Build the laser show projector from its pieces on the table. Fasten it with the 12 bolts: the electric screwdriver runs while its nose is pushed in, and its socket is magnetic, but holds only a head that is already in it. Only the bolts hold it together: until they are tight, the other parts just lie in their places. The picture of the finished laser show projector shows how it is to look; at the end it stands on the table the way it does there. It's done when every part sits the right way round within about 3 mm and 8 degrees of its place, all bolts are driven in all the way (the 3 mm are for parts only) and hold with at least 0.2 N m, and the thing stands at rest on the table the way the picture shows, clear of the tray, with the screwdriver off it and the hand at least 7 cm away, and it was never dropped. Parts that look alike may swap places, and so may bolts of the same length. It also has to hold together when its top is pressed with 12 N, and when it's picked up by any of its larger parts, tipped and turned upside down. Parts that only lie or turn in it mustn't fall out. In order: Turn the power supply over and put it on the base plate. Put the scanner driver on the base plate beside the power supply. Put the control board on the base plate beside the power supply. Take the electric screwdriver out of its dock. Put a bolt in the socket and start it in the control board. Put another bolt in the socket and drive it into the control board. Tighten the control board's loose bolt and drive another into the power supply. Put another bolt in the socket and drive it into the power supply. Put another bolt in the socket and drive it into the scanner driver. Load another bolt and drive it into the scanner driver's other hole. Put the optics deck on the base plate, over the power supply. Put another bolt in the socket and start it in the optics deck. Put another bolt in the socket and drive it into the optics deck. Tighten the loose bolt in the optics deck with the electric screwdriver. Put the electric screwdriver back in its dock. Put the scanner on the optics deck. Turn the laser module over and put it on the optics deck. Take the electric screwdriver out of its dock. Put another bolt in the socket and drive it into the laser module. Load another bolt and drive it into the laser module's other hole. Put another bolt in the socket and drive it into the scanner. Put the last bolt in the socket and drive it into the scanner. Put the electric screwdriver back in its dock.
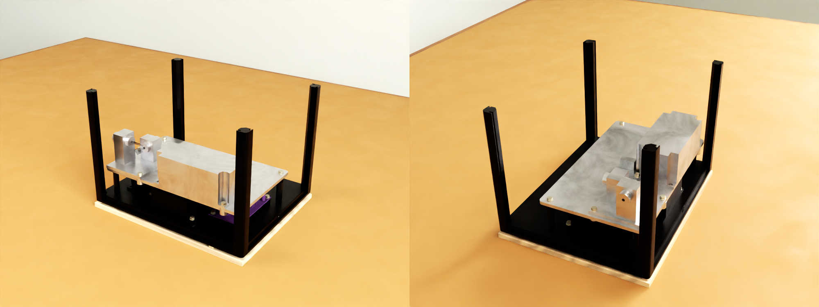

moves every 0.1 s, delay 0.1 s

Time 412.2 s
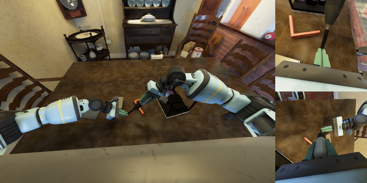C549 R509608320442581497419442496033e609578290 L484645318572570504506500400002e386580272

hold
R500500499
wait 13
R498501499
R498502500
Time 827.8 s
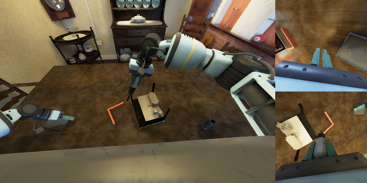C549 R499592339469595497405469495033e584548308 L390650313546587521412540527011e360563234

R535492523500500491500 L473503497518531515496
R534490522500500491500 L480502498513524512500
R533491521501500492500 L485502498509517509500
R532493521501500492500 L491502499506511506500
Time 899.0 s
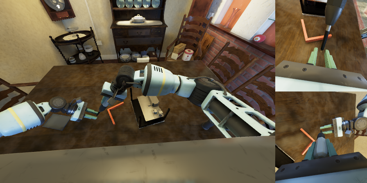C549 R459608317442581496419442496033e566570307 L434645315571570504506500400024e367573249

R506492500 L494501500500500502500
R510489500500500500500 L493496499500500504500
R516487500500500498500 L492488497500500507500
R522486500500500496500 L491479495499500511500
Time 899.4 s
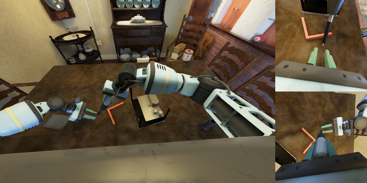C549 R462605317443582496418443496033e568569307 L432644314568573504506500400024e366572248

R527484499501500495500 L491466494499500515500
R531484499501500494500 L492457493499500517500
R534485498500500493500 L492453493498500518500e494473499
R536487498500500491500 L492453494498500519500
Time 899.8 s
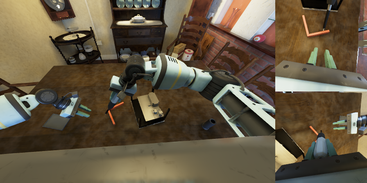C549 R474599317450587497413450495033e575563308 L428629312550587503506500400024e363562246

R537487499501500490500 L492454494498500519500
R537487499501500490500 L493454492498500519500
R538487498500500491500 L494454494499501518500
R539488497500500491500 L494457496499501517500
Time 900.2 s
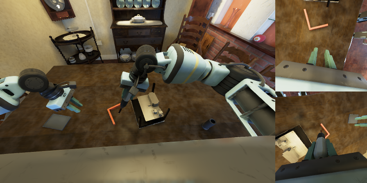C549 R490593316464593498407464495033e584556308 L424608309523597502506500400024e362553248

R539489498501500490500 L494462496498500515500
R539491498501500490500 L495468496498500512500
R539493498500500490500e520485493 L497477497499501508500e505488510
R539492498500500490500 L498486498499500505500
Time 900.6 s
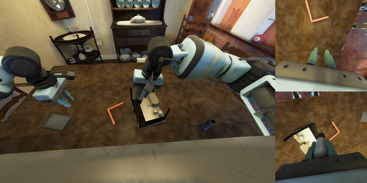C549 R507589315477597499403477494033e593550306 L422593307503600500506500400024e364548254

R538493498501500490500 L500494499
R535496498501500491500
R529497499500500492500 L500500500
R523499499500500494500
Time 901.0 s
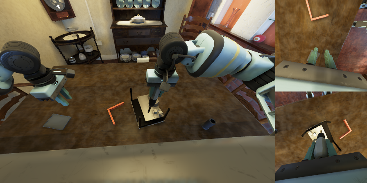C549 R523587315492600500401492494033e601546302 L421591307500600500506500400024e365546256

R517501498500500495500
R512502498500500496500
R506502499
R502501499
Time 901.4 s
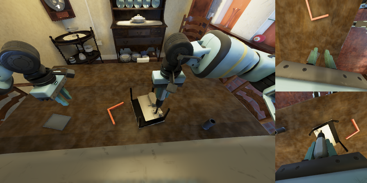C549 R530588314498600500400498494033e605545301 L421591307500600500506500400024e365546256

R500500499
hold
R500499500
hold
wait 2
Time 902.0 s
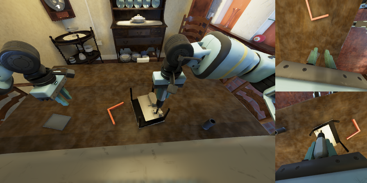C549 R530589314498600500400498494033e605545300 L421591307500600499506499400024e365546256

hold
hold
hold
hold
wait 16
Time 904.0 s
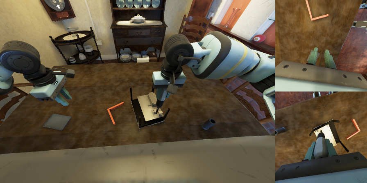C549 R530589314498600500400498494033e605545300 L421591307500600499506499400024e365546256

hold
hold
hold
hold
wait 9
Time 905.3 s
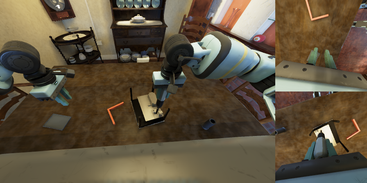C549 R530589314498600500400498494033e605545300 L421591307500600499506499400024e365546256

hold
R500499500
R500500500
R500502499
R500504499
R499505500
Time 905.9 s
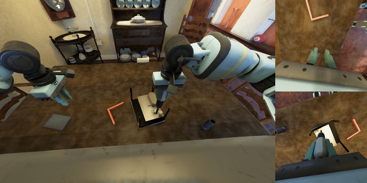C549 R530589314498600500400498494033e605546300 L421591307500600499506499400024e365546256

R499504499
R499504499
R500504499
R500504500
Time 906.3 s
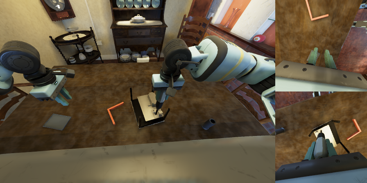C549 R530592313498600500400498494033e605547300 L421591307500600499506499400024e365546256

R500504500
R500504500
R500504500
R500504500
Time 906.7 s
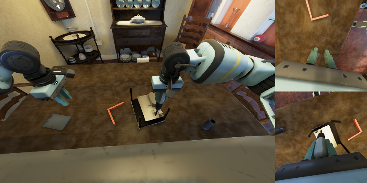C549 R530594313498600500400498494033e605548300 L421591307500600499506499400024e365546256

R500504500
R500504500
R500504500
R500504500
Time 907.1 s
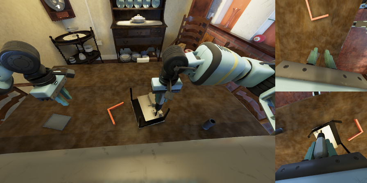C549 R530597314498600500400498494033e605550300 L421591307500600500506499400024e365546256

R500504500
R500504500
R500504500
R500504500
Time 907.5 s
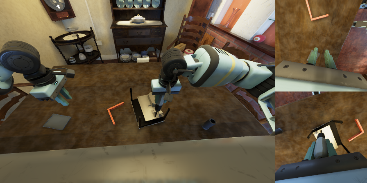C549 R530599314498600500400498494033e606551300 L421591307500600499506499400024e365546256

R501504500
R501504500
R501505500
R500504499
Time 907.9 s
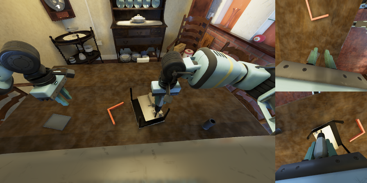C549 R530601314498600500400498494033e606552300 L421591307500600500506499400024e365546256

R500503499
R500499500
hold
hold
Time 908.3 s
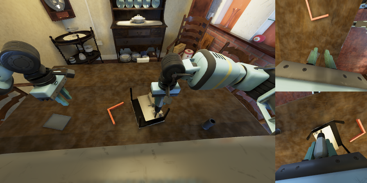C549 R530602314498600500400498494033e606553300 L421591307500600500506499400024e365546256

hold
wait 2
R500500500
R500502500
R500503500
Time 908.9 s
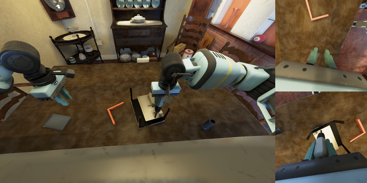C549 R530602314498600500400498494033e606553300 L421591307500600500506500400024e365546256

R501504500
hold
R500503500
R500503500
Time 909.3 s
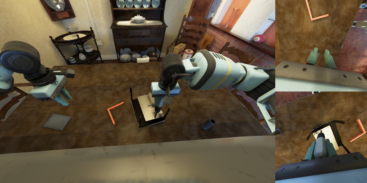C549 R530603314498600500400498494033e606553300 L421591307500600500506500400024e365546256

hold
hold
hold
hold
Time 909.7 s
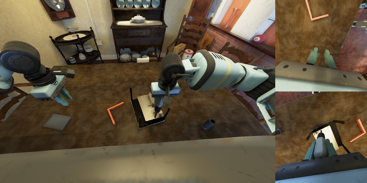C549 R530603314498600500400498494033e606553300 L421591307500600499506499400024e365546256

hold
R501504500
R501505500
R500505500
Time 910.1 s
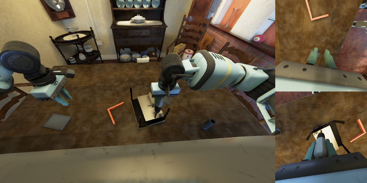C549 R530603314498600500400498494033e606553300 L421591307500600500506500400024e365546256

hold
R500505500
R501505500
R501506500
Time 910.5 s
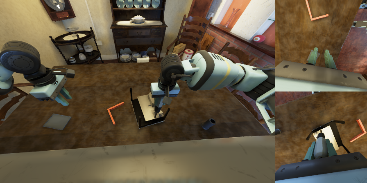C549 R530604314498600500400498494033e606553300 L421591307500600500506500400024e365546256

hold
hold
hold
hold
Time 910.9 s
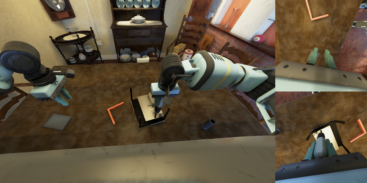C549 R530604314498600500400498494033e606554300 L421591307500600500506499400024e365546256

hold
R500506500
hold
hold
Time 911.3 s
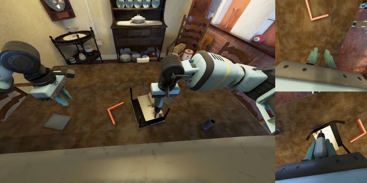C549 R530604314498600500400498494033e606554300 L421591307500600500506500400024e365546256

R501506500
hold
hold
hold
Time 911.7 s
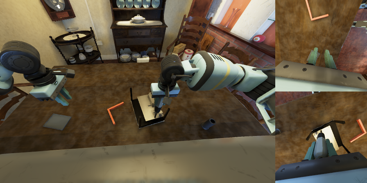C549 R530604314498600500400498494033e606554300 L421591307500600500506500400024e365546256

hold
R501506500
hold
hold
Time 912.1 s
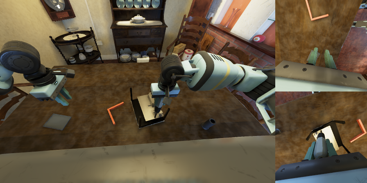C549 R530604314498600500400498494033e606554300 L421591307500600500506500400024e365546256

R500506500
hold
hold
R501506500
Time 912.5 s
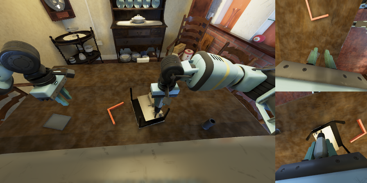C549 R530604314498600500400498494033e606554300 L421591307500600500506500400024e365546256

hold
hold
hold
hold
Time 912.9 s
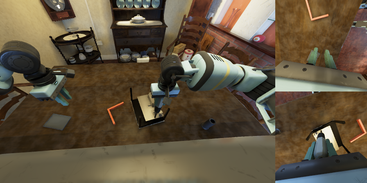C549 R530604314498600500400498494033e606554300 L421591307500600500506500400024e365546256

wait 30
R501505500
R501503500
R501501500
R501498500
R501494500
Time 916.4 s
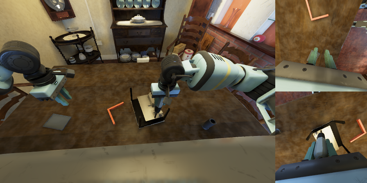C549 R530604314498600500400498494033e606554300 L421591307500600500506500400024e365546256

R501490500
R501483501
R499479502
R499477501
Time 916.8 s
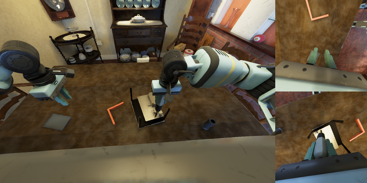C549 R531599314499600500400499494033e606552300 L421590307500600500506500400024e365546256

R499471501
R501467501
R503465501
R507466502e503480497
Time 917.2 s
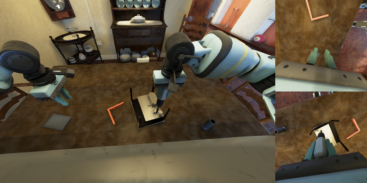C549 R531586314498600500400498494033e605546300 L421591307500600500506500400024e365546256

R515470504e511474492
R522474505501500500500
R531481506e522489485
R537485509
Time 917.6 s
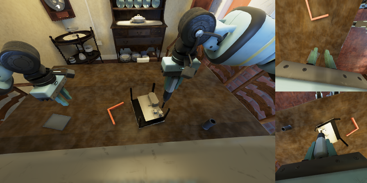C549 R538574316498600500400498494033e610537297 L421591307500600499506499400024e365546256

R542492511
R544495512
R543497510e525502477
R539498508
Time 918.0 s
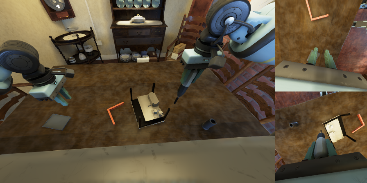C549 R557570320498600500400498494033e621537288 L421590307500600500506500400024e365545255

R531499508
R524499507
R517498506
R510498503
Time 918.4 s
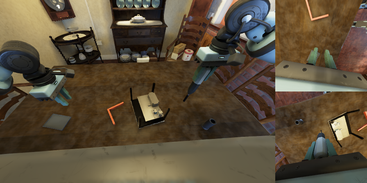C549 R569570324498600500400498494033e628538281 L421590307500600500506500400024e365546256

R504499501
hold
hold
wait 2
B499498500
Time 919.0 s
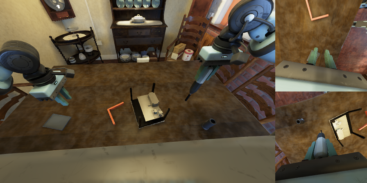C549 R571570324498600500400498494033e629538280 L421590307500600500506500400024e365546256

B498493500
B496487500
B494482500
B493477500
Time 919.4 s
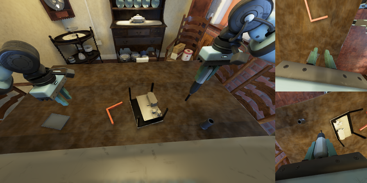C549 R571570324499600500400499494033e629538280 L421591307500600499506499400024e365546256

B492473501
B490469501
B489467500
B489465500
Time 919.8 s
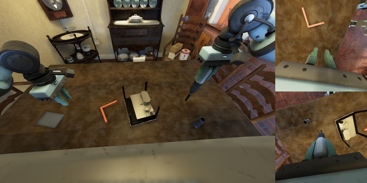C549 R571570324498600500400499494033e628538280 L421591307500600499506499400024e364546256

B489464500
B489464501
B489465501
B490467500
